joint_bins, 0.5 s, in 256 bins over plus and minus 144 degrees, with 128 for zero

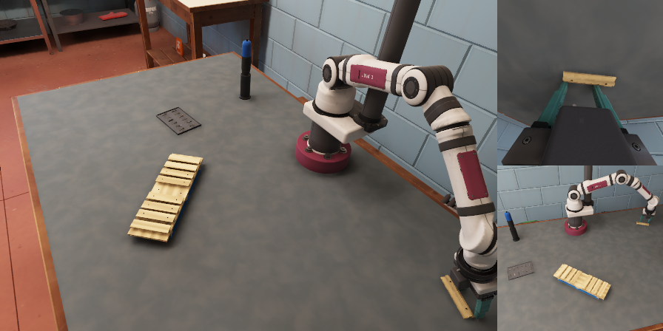R joints -75 64 66 14 58 65, 53 539 14, -34 16 -93, -42 -91 0, 50. Camera 667 580 685, -42 -63 -66, -85 53 4

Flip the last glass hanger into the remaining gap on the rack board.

131 127 130 124 128 128 161
